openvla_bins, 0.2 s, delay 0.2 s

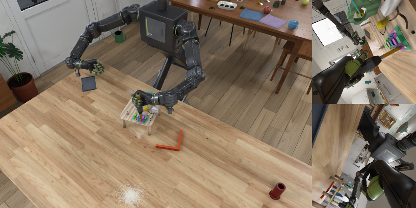R -356 -202 1593, 69 59 -43, 72 -50 48, 0, tips 17 39 106, 19 51 108, 6 43 70, -10 41 62, -22 40 56. L -134 17 1244, -86 51 -2, 37 60 -71, 0, tips 65 -96 79, 21 -30 71, 5 -27 60, -11 -27 53, -27 -32 60. Base. Camera 1890, -2 -70 -71

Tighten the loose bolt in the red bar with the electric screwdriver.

128 128 128 128 128 128 0 128 128 128 128 128 128 128 128 128 128 128 128 128 128 128 128 126 126 128 128 128 0 128 128 128 128 128 128 128 128 128 128 128 128 128 128 128 128 128 128
